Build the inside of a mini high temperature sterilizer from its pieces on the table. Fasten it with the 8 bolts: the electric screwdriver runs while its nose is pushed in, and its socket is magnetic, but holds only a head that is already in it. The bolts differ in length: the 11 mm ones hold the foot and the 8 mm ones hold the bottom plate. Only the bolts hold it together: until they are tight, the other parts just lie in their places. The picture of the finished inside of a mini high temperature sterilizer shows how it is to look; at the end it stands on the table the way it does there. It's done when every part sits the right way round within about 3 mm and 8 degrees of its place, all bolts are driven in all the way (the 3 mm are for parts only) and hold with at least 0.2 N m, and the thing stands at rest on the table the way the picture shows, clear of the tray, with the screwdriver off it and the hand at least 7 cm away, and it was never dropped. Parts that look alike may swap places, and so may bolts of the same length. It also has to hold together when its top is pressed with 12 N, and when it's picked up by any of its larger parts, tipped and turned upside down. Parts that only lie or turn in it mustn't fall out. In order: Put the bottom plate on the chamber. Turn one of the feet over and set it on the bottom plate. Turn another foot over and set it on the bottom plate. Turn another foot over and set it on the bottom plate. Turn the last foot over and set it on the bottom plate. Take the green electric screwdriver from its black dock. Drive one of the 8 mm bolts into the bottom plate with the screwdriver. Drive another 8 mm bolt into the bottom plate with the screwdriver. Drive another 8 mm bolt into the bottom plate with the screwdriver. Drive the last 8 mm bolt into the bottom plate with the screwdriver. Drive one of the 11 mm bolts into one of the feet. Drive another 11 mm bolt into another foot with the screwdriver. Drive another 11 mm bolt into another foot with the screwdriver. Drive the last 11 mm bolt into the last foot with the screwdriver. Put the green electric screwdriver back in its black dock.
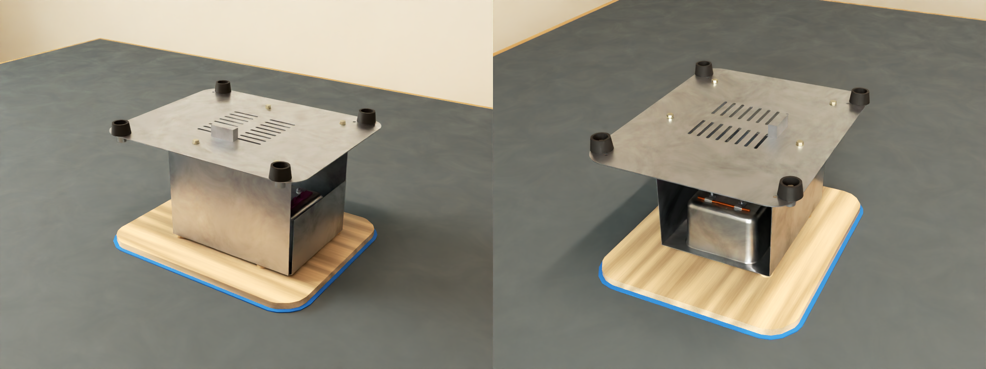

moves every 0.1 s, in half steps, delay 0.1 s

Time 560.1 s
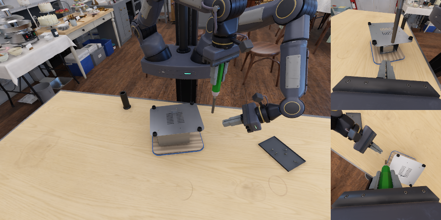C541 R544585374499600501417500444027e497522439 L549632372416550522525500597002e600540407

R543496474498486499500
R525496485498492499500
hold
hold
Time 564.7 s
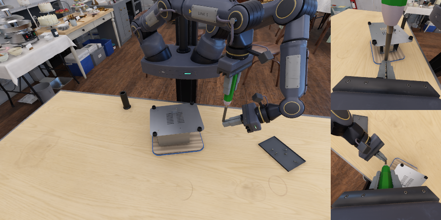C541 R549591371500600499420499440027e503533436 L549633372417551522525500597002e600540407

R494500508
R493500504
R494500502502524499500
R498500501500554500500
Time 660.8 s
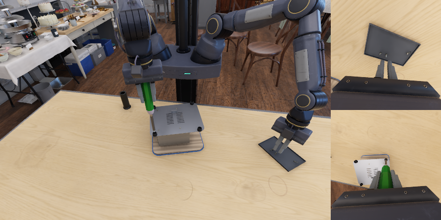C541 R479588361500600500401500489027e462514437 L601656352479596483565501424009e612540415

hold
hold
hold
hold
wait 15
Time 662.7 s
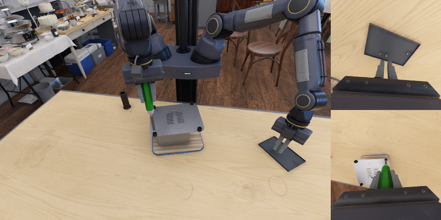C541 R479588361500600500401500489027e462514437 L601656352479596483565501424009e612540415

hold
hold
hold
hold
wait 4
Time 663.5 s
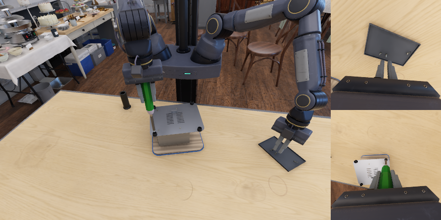C541 R479588361500600500401500489027e462514437 L601656352479596483565501424009e612540415

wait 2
R499498502 L499500502
R499502502 L499506502
R497508505 L499514502
R498512507 L501522502500502500500
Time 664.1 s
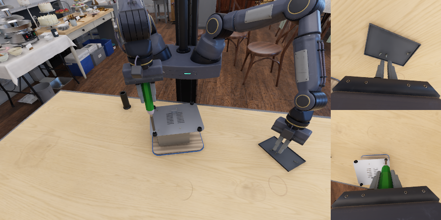C541 R479589361500600500401500489027e462514437 L601657352479596483565501424009e612542414

R498512507 L501524502
R498508507 L499520502
R497504505 L499514502
R499502502 L499510502499500498500
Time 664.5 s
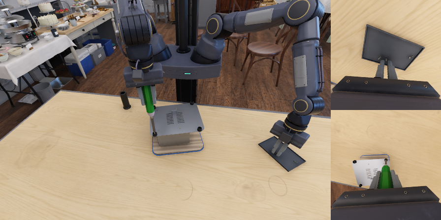C541 R479591362500600500401500489027e462514437 L601662352479596483564501423009e613545413

L498506501
R499502502 L498502501
L501500502
R499502504
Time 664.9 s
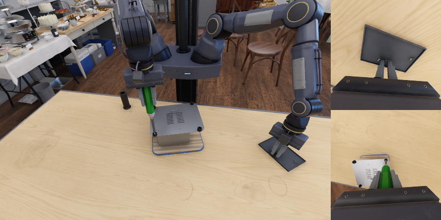C541 R478592362500600500401500489027e462515437 L601663352480596483564500423009e612546413

hold
hold
hold
hold
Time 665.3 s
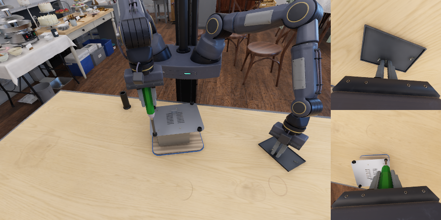C541 R479593362500600500401500489027e462515437 L601663352480596483564500423009e612546413

hold
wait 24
R497498503
hold
hold
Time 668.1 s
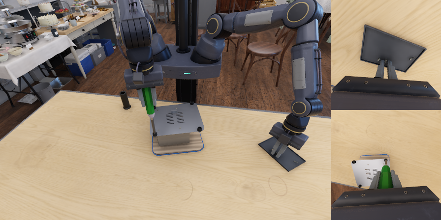C541 R478593362500600500401500489027e462515437 L601663352480596483564500423009e612546413

R499498504
R499500504
R499500502
R497500503
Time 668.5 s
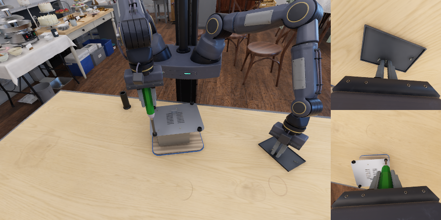C541 R478593362500600499401500489027e462515437 L601663352480596483564500423009e612546413

R497502503
hold
R499500502 L499500502500500500491
hold
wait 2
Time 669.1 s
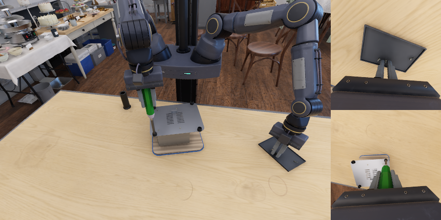C541 R478594362500600500401500489027e462515437 L601663352480596483564500423009e612546413

hold
hold
hold
hold
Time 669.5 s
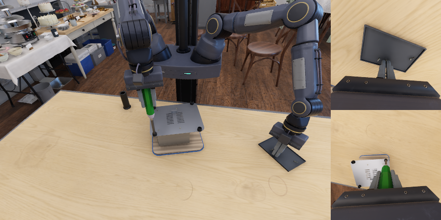C541 R478594362500600500401500489027e462515436 L601663352480596483564500423002e612546413

hold
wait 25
R501500502 L499496502
R502500501 L499488502
R502502501 L497474503501498502500
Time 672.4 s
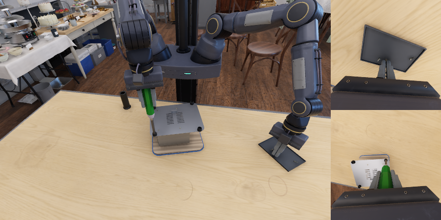C541 R478594362499600500401499489027e462515436 L601662352480596483564500423002e612546413

R499502502 L490460507505490505500
L478456512511480511500
R497504505 L464460518519464522500
R499506504 L452468522524452528500
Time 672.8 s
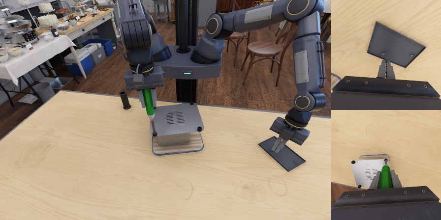C541 R478594362500600499401500489027e462515436 L596654355472595488577515438002e611540415

R499508504 L445474526531446531500
R499508502 L445476526535446530500
R499508502 L445478526539446529500
L445476528541444528500
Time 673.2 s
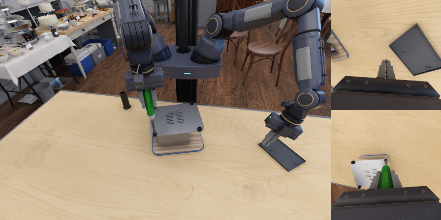C541 R478594362500600499401500489027e462515436 L586650359457590497587541473002e610539414

L445476528542448526500
L445474528544450525500
L445474528548450524500
R499506502 L447474527550452523500
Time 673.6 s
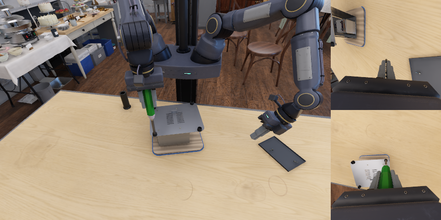C541 R478595362500600499401499489027e462515436 L575645364441581505580557521002e608538413

L445474528553454520500
R499508502 L445474526555456518500
L445474526557458517500
L445472528559460517500
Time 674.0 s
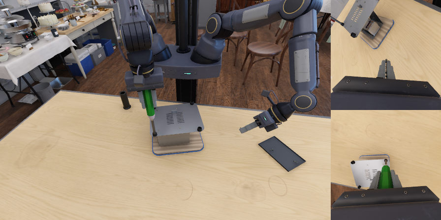C541 R478595362500600500401500489027e462515436 L564640369428568513558549565002e606539411

L447472527561464516500
L449474525560466515500
L449476525562468514500e495516489
L454478523555474512500
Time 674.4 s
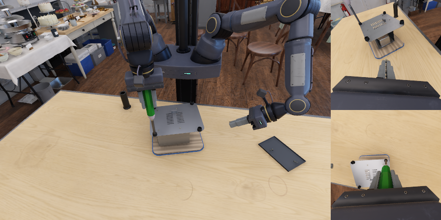C541 R478595362500600500401500489027e462515436 L554635374417552520534519592002e604541409

L467482515541482507500
R499508502 L479488508524490504500
L489494505511494503500
hold
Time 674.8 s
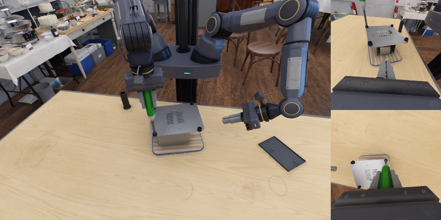C541 R478595362500600500401500489027e462515436 L549632376413544523525500597002e603542408

R499506504 L501498502
hold
hold
R499506502
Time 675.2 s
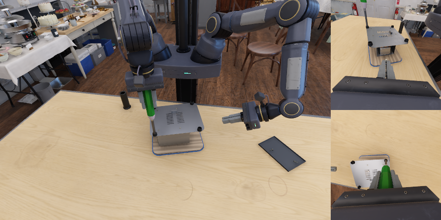C541 R478595362500600499401499489027e462515436 L549632376413543522525500597002e603542408

hold
hold
R499506502
hold
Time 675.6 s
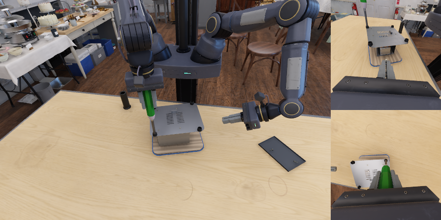C541 R478595362500600500401499489027e462515436 L549632376413544522525500597002e603542408

hold
R499508502
hold
hold
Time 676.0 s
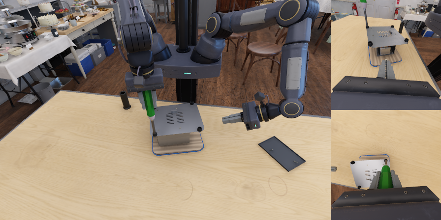C541 R478595362500600500401499489027e462515436 L549632376413544522525500597002e603542408

hold
hold
hold
hold
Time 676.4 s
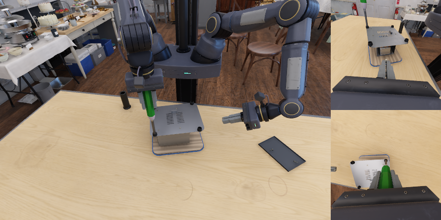C541 R478596362500600500401500489027e462515436 L549632376413544522525500597002e603542408

hold
hold
hold
hold
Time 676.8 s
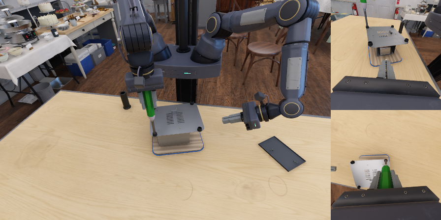C541 R478596362500600500401500489027e462515436 L549632376413544522525500597002e603542408

hold
hold
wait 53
R497502503
R497496505
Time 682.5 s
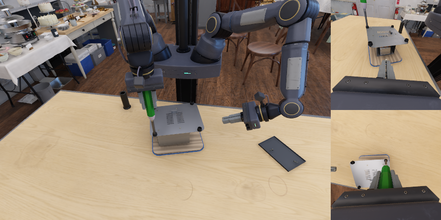C541 R478596362500600500401500489027e462515436 L549632376413544522525500597002e603542408

R499486504
R505474505
R514458506500496500500
R536454511500492500500
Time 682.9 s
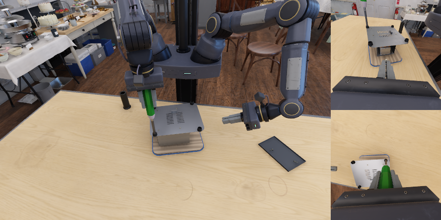C541 R479592362500600500401500489027e462514437 L549632376413544522525500597002e603542408

R562468514500486500500
R586482518500482500500
R599490520500478500500
R604492523499476498500
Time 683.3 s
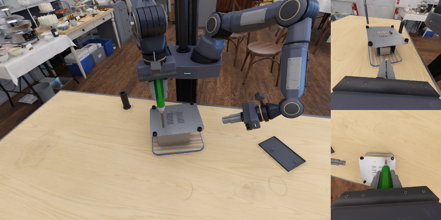C541 R493587364499600500402499478027e470513438 L549632376413544522525500597002e603542408

R604494525499476498500
R606494524500478500500
R610496523500478500500
R608496524500476500500
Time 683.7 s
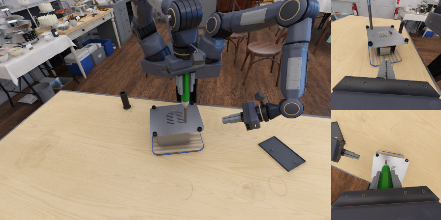C541 R516586369499600500407499462027e481516438 L549632376413544522525500597002e603542408

R604496523499476498500
R604496523499476498500
R602498524499478498500
R591498522500480500500
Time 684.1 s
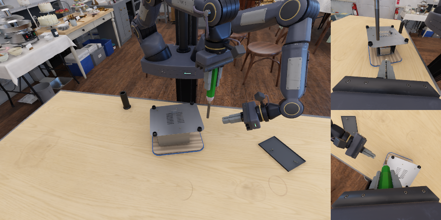C541 R538586373500600500415500447027e495523438 L549632376413544522525500597002e603542408

R564496515500486500500
R536494511500492500500
hold
hold
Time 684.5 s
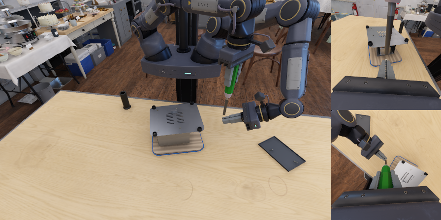C541 R551586375500600500420500440027e502529438 L549632376413544522525500597002e603542408

R497496503498500499500
hold
hold
hold
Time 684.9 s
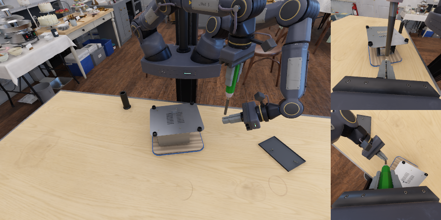C541 R551586375500600499420500440027e501528438 L549632376413544522525500597002e603542408

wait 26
R497500505
R493510506
R490520507
R489522505
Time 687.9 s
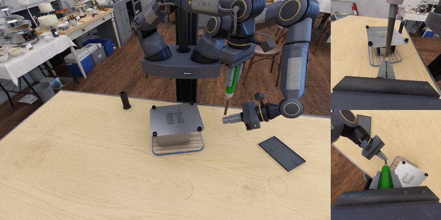C541 R550587376500600499420500440027e500526438 L549632376413543522525500597002e603542408

R493516504
R497512503
R497508503
R496504501
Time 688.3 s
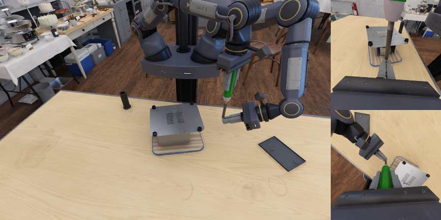C541 R549591376500600499420500440027e500526438 L549632376413544522525500597002e603542408

R498500501
hold
R501500504
R500498506
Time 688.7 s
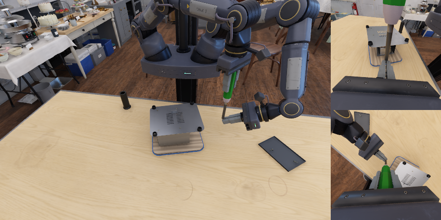C541 R549592376500600500420500440027e500527437 L549633376413544522525500597002e603542408

R496498507
R493498506500500500500
R492498502502506499500 L499496502
R496500501501532502500
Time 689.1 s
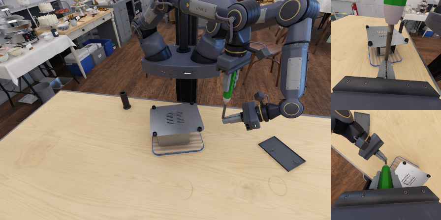C541 R549592376501600499420500440027e499526438 L549632376413544522525500597002e603542408

R499500502501560502500
R499500504501572502500
R497500503500576500500
R497500503500574500500
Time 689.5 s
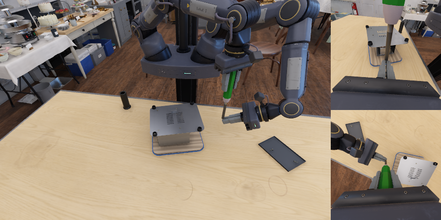C541 R549592376500600500403500477027e501526438 L549633376413544522525500597002e603542408

R497500503501576502500
R497500503500576500500
R497498505498562501500
R497498505498510501500
